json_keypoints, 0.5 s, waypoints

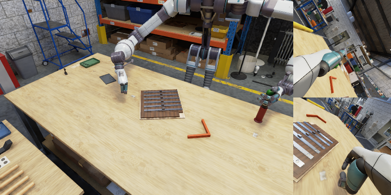R 690 -367 61, 0 1 -100, 81 59 1, 0, tips 24 43 133, 27 74 135, 9 54 93. L 530 442 212, 34 -93 9, -94 -34 3, 0, tips 82 -118 98, 33 -101 130, 7 -105 137. Base. Camera 1591 313 844, -70 -39 -60, -47 88 -3
{"right": {"points": [689.5, -367.4, 181.1, 681.7, -372.7, 61.0, 698.0, -360.8, 61.2], "thumb": [24.0, 43.3, 132.9], "index": [26.7, 73.7, 135.3], "middle": [8.6, 54.0, 93.0]}, "left": {"points": [488.9, 554.3, 201.8, 520.9, 438.7, 212.4, 539.7, 445.5, 211.8], "thumb": [82.4, -117.7, 98.2], "index": [33.2, -100.8, 129.7], "middle": [6.9, -105.2, 137.5]}, "base": [0.0, 0.0, 0.000]}

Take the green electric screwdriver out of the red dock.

{"right": {"points": [689.6, -367.5, 181.9, 681.9, -372.7, 61.9, 698.0, -360.9, 62.0], "thumb": [24.0, 43.0, 133.7], "index": [26.9, 73.2, 135.6], "middle": [8.6, 53.9, 92.2]}, "left": {"points": [482.9, 556.8, 199.8, 514.7, 441.1, 209.9, 533.5, 448.0, 209.5], "thumb": [82.6, -117.8, 98.4], "index": [33.2, -101.0, 129.7], "middle": [6.8, -104.6, 137.6]}, "base": [0.7, 0.5, 0.000]}
